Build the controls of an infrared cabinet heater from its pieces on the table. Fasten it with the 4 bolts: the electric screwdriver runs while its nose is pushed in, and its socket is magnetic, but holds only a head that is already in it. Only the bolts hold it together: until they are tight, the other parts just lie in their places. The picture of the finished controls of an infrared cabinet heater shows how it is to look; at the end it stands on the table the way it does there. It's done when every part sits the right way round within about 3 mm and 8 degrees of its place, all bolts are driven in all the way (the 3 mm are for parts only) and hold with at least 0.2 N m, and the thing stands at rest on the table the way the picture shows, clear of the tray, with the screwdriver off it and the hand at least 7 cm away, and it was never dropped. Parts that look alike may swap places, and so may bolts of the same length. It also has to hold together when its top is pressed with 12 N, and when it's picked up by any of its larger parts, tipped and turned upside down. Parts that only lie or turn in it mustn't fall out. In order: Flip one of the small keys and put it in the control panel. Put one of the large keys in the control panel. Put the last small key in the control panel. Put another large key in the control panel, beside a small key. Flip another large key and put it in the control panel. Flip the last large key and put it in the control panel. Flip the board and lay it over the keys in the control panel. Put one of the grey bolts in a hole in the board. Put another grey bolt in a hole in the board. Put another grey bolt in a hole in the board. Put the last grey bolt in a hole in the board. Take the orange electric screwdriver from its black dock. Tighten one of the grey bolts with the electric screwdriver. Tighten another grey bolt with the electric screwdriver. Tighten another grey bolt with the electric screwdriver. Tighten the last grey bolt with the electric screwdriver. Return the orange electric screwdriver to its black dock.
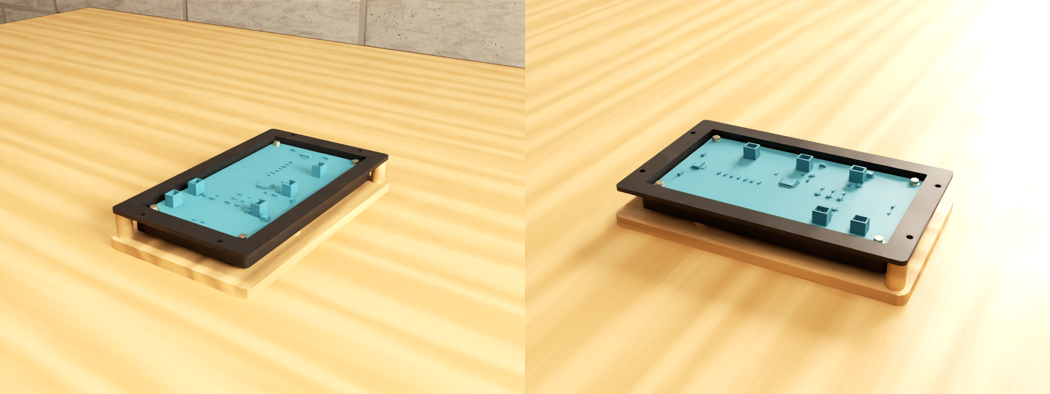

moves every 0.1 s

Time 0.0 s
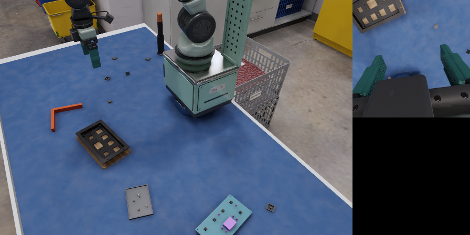C544 R423637470500600500449500586094e486532492

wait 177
R500501501500500500460
R500505503500500500460
R500511506500500501460
R501519509499500501460
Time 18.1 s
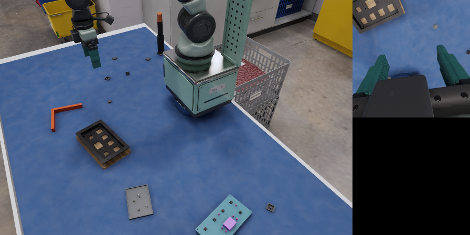C544 R423640471500600500449500586076e485532492

R501528513499500502460
R500536517499500502467
R500543521499500503500
R502548524498500503500
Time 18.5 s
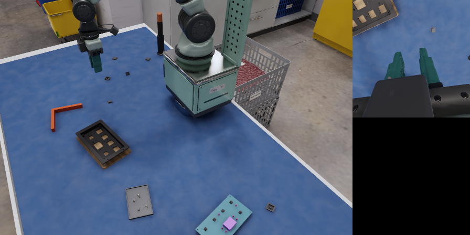C544 R423654478497600499449500586028e478535492

R503550525498500503500
R502550525498500503500
R502551524499500503500
R502551524499500503500
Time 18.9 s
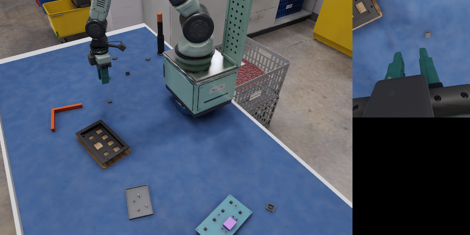C544 R424675488493600496449500586028e463544497

R502549523498500503500
R502547523
R502543521499500502500
R501536517499500502500
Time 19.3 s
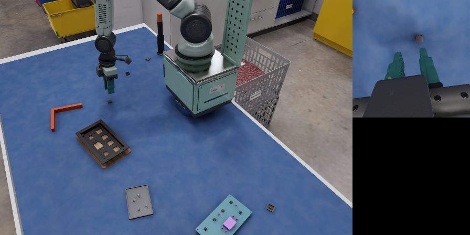C544 R425695498490599494449501586028e448557507

R501529513499500502500
R500521507
R500513503
R500506501
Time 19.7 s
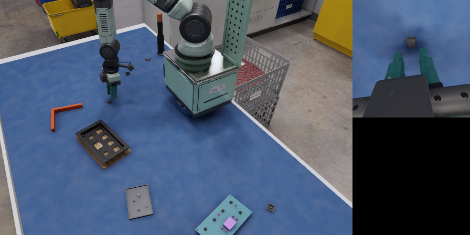C544 R425705501489599493449501586028e442566512

hold
hold
hold
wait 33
R500505500
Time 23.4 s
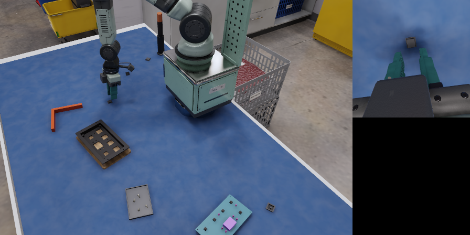C544 R425705501489599493449500586028e442566511

R500511501500501500500
R500513501
R500511501
R500509501
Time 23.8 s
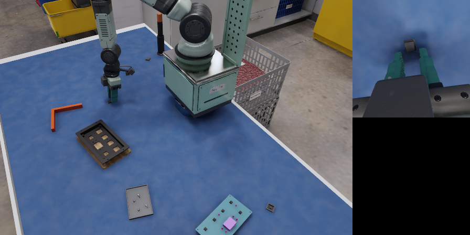C544 R425710502489599493449500586028e439570512

R500508500
R500505500
R500502500
hold
R500500500500500500483
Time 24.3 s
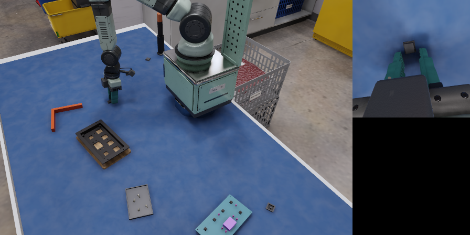C544 R425712502489599493449500586028e438573512

hold
hold
hold
R500500500500500500495
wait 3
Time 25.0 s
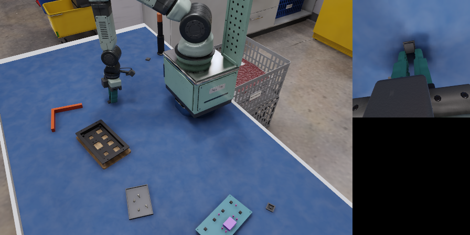C544 R425712502489599493449500586014e438573512

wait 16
R500497500
R499489499501499499500
R498485498504497496500
R496486497508494489500
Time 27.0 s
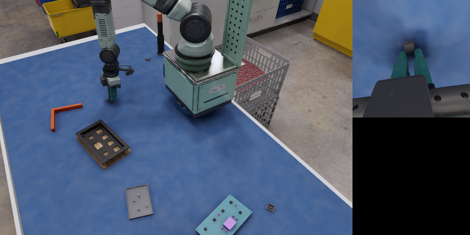C544 R424708501491599495448500585014e440569508

R494488494512491483500
R492487492515489479500
R491488492518487478500
R489489492520487478500
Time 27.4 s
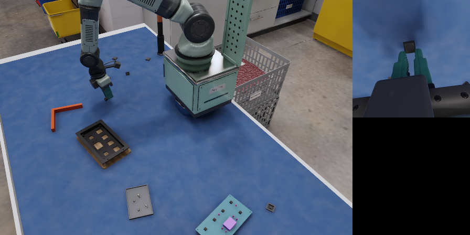C544 R422703499517597515435499576014e441570485

R488491492522486479500
R487494492523486480500
R486496492524486481500
R485497490524486481500
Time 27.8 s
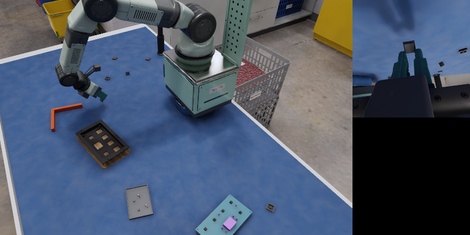C544 R417700496535582545423498564014e440586465

R485499490524486482500
R484503491524487484500
R484507492524488486500
R486509493521489489500
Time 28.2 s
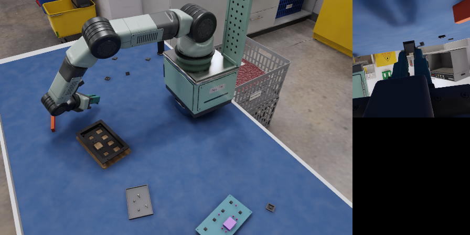C544 R409700491540548578411499546014e440611454

R488509495517491491500
R492509496511494494500
R496509499506497497500
R499509500503498499500
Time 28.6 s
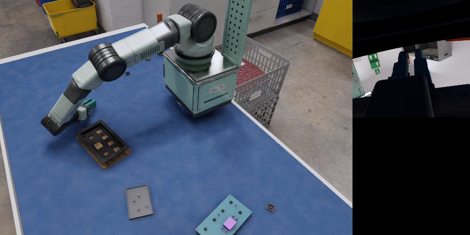C544 R406703489535530589407500537014e442629452

R500508500
hold
R500501500500500500518
hold
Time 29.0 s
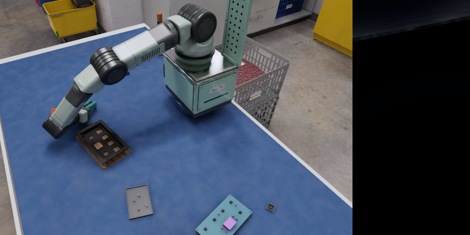C544 R406705489535528589407500536014e442632453

hold
hold
hold
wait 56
R500498500
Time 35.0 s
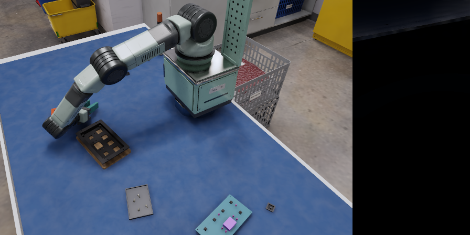C544 R406705489535528589407500536032e442632453

R500492500499500500500
R500487499497500501500
R500490499491500503500
R500496499485500506500
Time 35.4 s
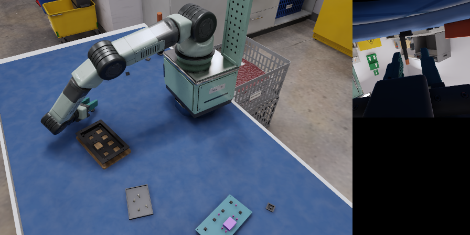C544 R406702489534534588407500536032e442624451

R500500499478500509500
R500501498475500510500
R499501498473500511500
R499501497471501511500
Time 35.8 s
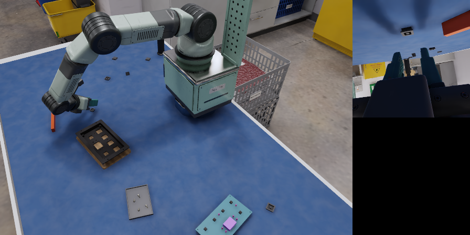C544 R406702489528561574407500536032e441600455

R498500496471501511500
R497499496471500511500
R497498495472500511500
R497498496472500511500
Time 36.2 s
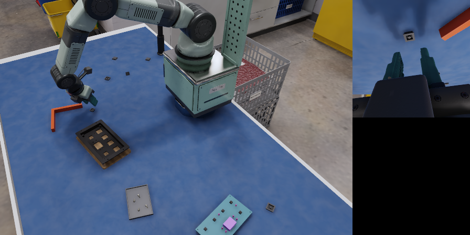C544 R405702487515592537407501536032e440580470

R498498496475500510500
R498498497478500509500
R498500497482500507500
R499503498487500505500
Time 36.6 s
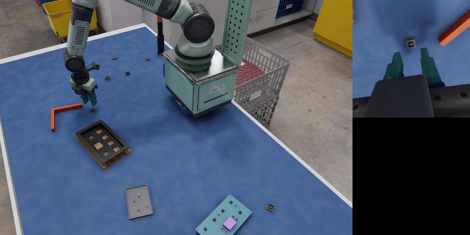C544 R404702485503600506407500536032e440571490

R500507498
R500509499
hold
hold
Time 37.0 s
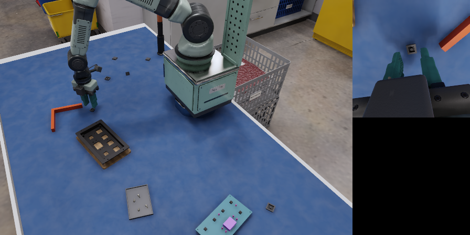C544 R404704485501600501407500536032e438572494

hold
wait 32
R500502500
R500508500
R500513500499501501500
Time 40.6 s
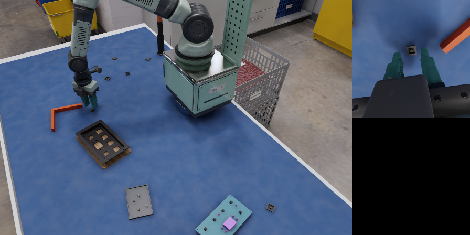C544 R404706485501600501407501536032e438573494

R500514501
R500511501
R500509500
R499507500
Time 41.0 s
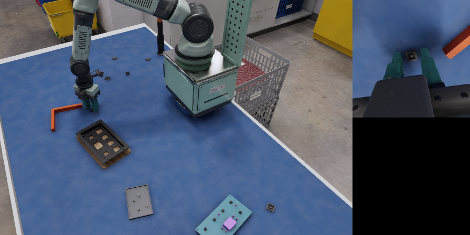C544 R404711485500600500407500537032e436577494

hold
hold
R500500500500500500482
hold
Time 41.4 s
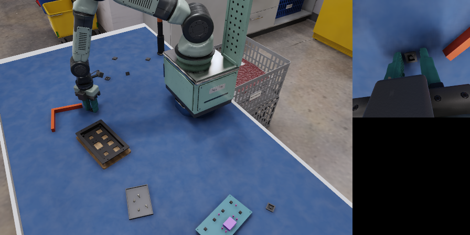C544 R404712485500600500407500537022e435578494

hold
hold
hold
R500500500500500500495
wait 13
R500499500
R501491500
R501482499500499500500
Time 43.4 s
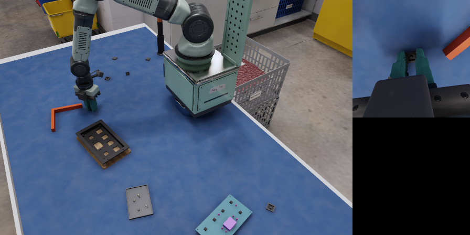C544 R404710485500600500407500537018e436577494

R502477493500494500500
R503478484500487500500
R506482472500479500500
R507485463500472500500
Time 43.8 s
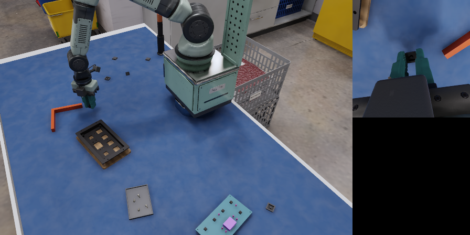C544 R406701479500600500402500520018e440570492

R508490458501469499500
R507494456501468500500
R507496454500467500500
R507497455500468500500
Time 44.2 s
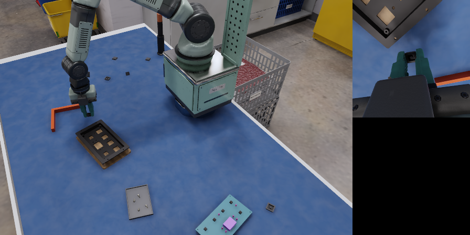C544 R408698463500600501402500480018e442569484

R508501456500469500500
R508505459500472500500
R506508468500478500500
R504509477500484500500
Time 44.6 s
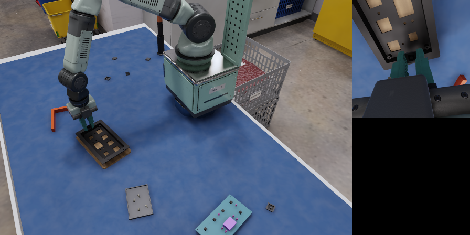C544 R412700444500600501421501438018e442572476

R502512487499492500500
R501512494499497500500
R500508499
R500503500
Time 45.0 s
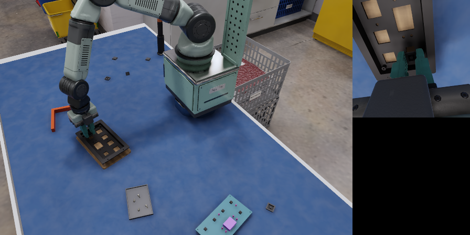C544 R413704441500600500427500432018e441576474

hold
hold
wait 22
R500501500
R501503500
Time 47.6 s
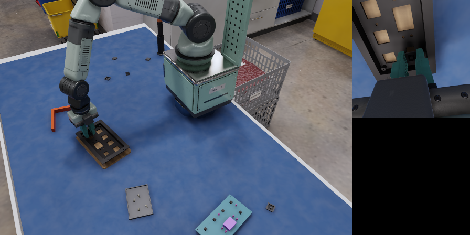C544 R413704441500600500426500432018e441577474

R501504500
R500504500
R500504500
R500505500
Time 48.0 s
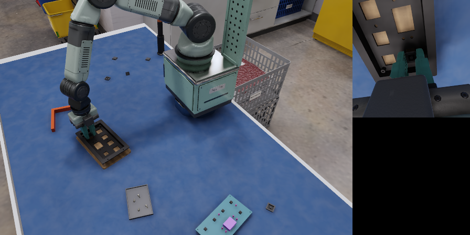C544 R413706441500600500426500432018e440578473

R500504500
R500503500
R500503500
hold
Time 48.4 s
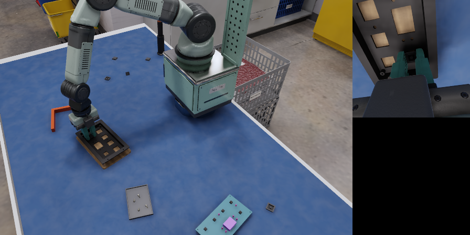C544 R413708441500600500426500432018e440579473

R500502500
hold
R500502500
hold
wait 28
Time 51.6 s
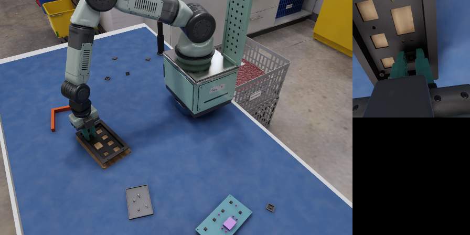C544 R413708441500600500426500432018e440579473

hold
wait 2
R500500501
R501500501
hold
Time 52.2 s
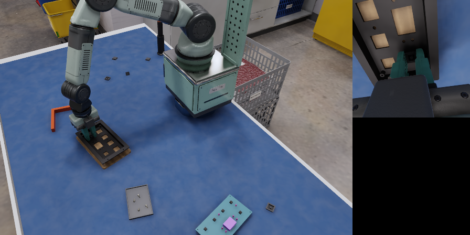C544 R413709441500600500426500432018e440580473

hold
hold
R500501500
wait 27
R500500500501500500515
R500500500501500500504
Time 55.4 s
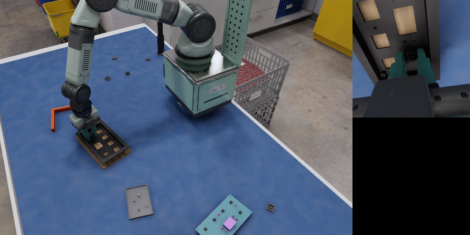C544 R413709441500600501426501432021e440580472

hold
hold
hold
hold
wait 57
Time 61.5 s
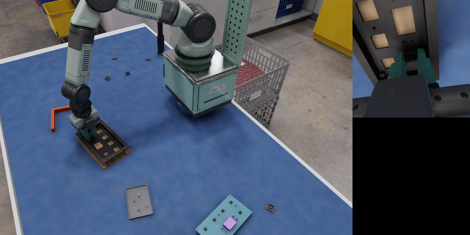C544 R413709441500600501426501432022e440580472

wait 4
R500494500
R500485501
R499479507499502500500
R499480515499505500500
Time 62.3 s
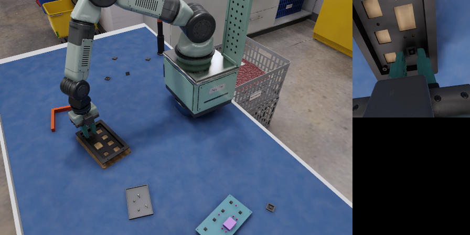C544 R413704442500600501426500433022e441576474

R498482528500509500500
R498484537500512500500
R498485546500514500500
R498486550500515500517
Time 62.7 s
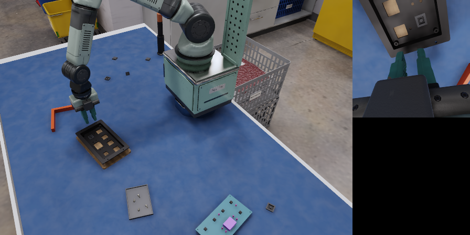C544 R412697456500600500416500445022e443568484

R498489553500515499500
R499492553500515499500
R500496552501515500500
R501497553501515500500
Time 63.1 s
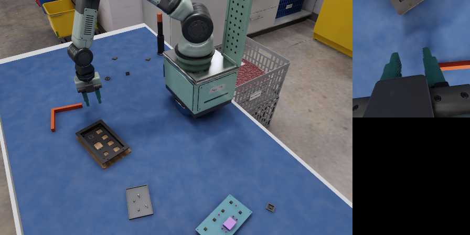C544 R412693478500600500406500465039e445562497

R501498553500514500500
R500499555500514500500
R500500555500514500500
R500501554500514500500
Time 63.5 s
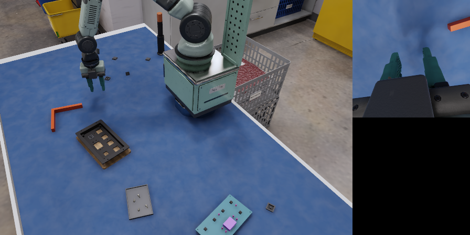C544 R412693501500600500401500485039e446561511

R499503553500514500500
R498506553500514500500
R498509552500514500500
R498512549500513500500
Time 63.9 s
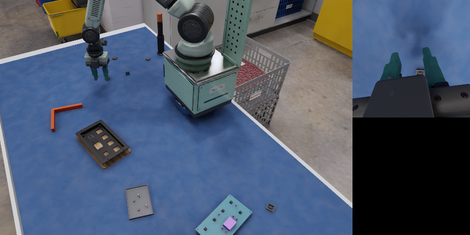C544 R411694520500600500400500503039e447563526

R499514547501512500500
R499513543501511500500
R499512535500509500500
R499512526500506500500e498512514
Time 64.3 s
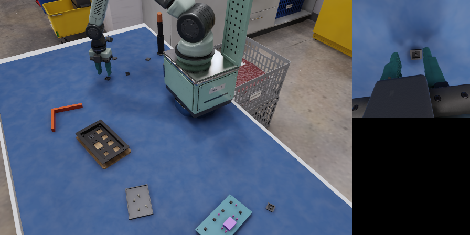C544 R410700539501600500402501520039e447569537

R499512515500504500500
R499512506
R500508502
hold
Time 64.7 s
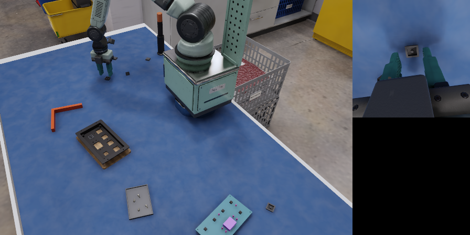C544 R410705544501600500403501525039e446573539

hold
hold
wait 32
R500503500500501500500
R500508500501504500500
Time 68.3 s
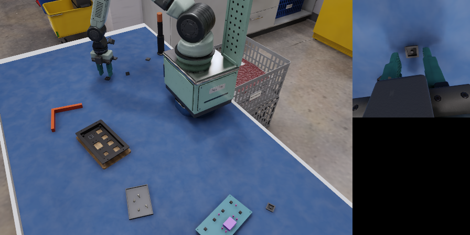C544 R410705544501600500403501525039e446573539

R500512500501506500500
R500511500500505500500
R501510501
R500508500
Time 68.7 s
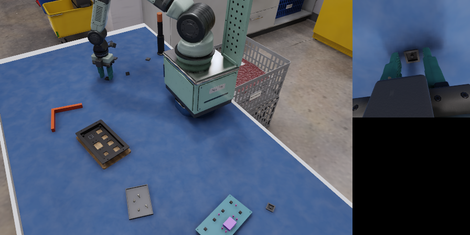C544 R410710544501600500405500531039e443577538

R500507500
hold
hold
R500499500500500500483
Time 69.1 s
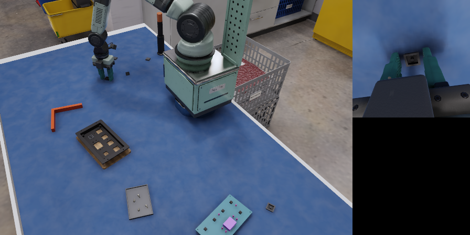C544 R410712544501600500405500531039e443578538

hold
R500500500
hold
R500500500500500500495
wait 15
R500499500
